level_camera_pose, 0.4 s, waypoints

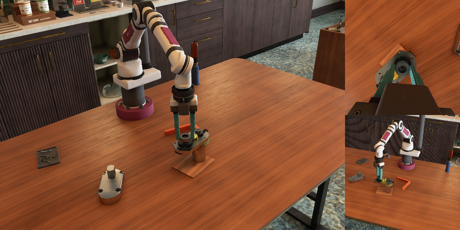R 9 596 928, 0 100 1, -100 0 3, 36. Camera 737, -3 49 87, 100 5 0
R502649482500600501400500503036

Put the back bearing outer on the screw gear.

R502650482500600500400500503026
